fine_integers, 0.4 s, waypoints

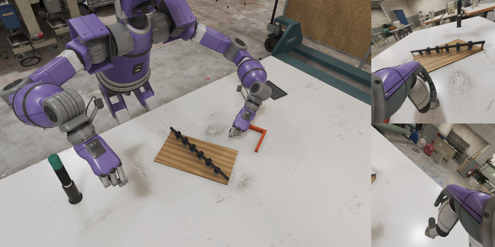R 580 -372 1022, 0 0 -100, 98 18 0, 21, tips 17 22 106, 17 71 108, 7 44 74, -10 41 66. L 495 188 776, -27 -15 -95, -50 87 1, 8, tips 17 -31 106, 18 -63 107, 6 -45 63, -10 -43 55. Base. Camera 1004 -459 1596, -57 44 -69, 61 80 1
58042,-37158,102162,20128,24073,-30,2055,1664,2211,10617,1672,7143,10766,657,4390,7407,-1031,4064,6564,49508,18787,77593,7386,-27420,1049,819,1733,-3097,10577,1773,-6344,10716,625,-4489,6285,-1008,-4291,5534,0,0,0

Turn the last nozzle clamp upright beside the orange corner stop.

58042,-37144,102186,20129,24077,-24,2108,1679,2169,10691,1677,7065,10756,658,4351,7353,-1029,4064,6573,47302,17816,77058,6615,-25071,1955,0,1791,-3647,10357,1837,-5756,10441,626,-4497,6286,-1000,-4125,5697,-74,-37,0
